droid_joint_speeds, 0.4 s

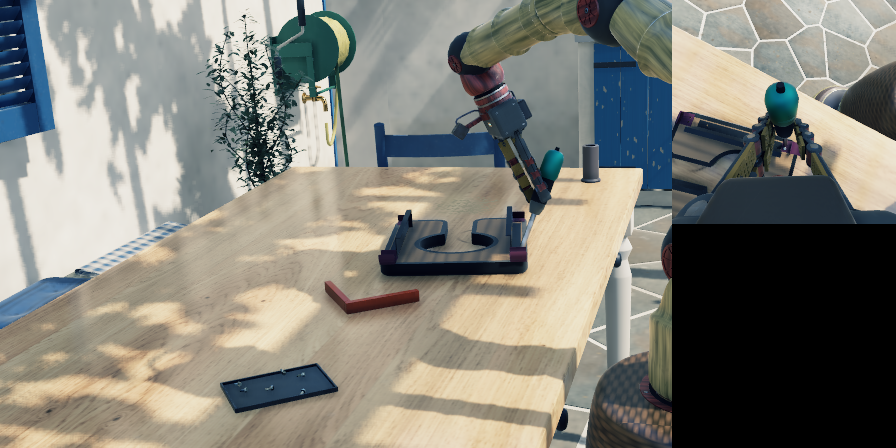R joints 46 -5 61 52 -21 84 108, 339 -459 144, -39 -11 -91, -48 87 10, 30. Torso joints 3. Base. Camera 22 1320 591, 36 -89 -26, -93 -36 -8

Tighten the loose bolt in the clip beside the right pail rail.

[0.00, 0.00, 0.00, 0.00, 0.00, 0.00, -0.01, 1.00, 0.000, 0.000, 0.000, 0.000]
